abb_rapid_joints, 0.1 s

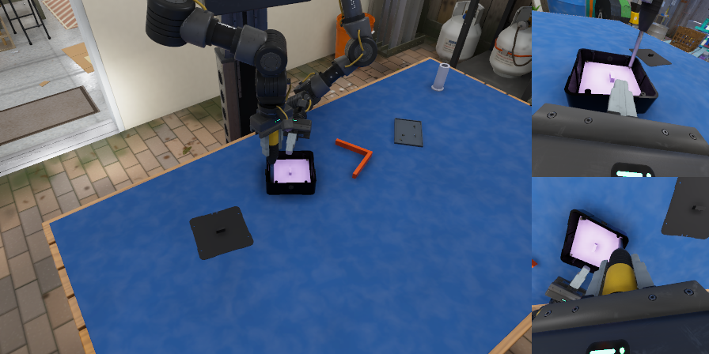R joints 85 13 -106 83 -72 -3 -40, 538 -115 173, 0 0 -100, 35 -94 0, 36. L joints 27 15 -110 81 62 -20 -142, 440 -21 59, 83 -52 -21, -53 -85 1, 0. Torso joints 850. Base. Camera 1324 -397 873, -68 23 -70, 33 94 -2
T_ROB_R: MoveAbsJ [84.7,12.9,-106.5,83.1,-71.6,-3.2,-39.8], vmax, fine, tool0;
T_ROB_R: g_MoveTo 35.8;
T_ROB_L: MoveAbsJ [26.7,14.7,-109.9,80.9,61.7,-20.1,-141.6], vmax, fine, tool0;
T_ROB_L: g_MoveTo 0.0;
Set_torso [849.6];
Set_base [0.0,0.0,0.0];

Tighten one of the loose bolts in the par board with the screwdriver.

T_ROB_R: MoveAbsJ [84.8,12.8,-106.5,82.8,-71.7,-3.0,-40.0], vmax, fine, tool0;
T_ROB_R: g_MoveTo 0.2;
T_ROB_L: MoveAbsJ [26.7,14.7,-110.0,80.2,60.7,-20.8,-141.1], vmax, fine, tool0;
Set_base [0.2,0.0,0.0];
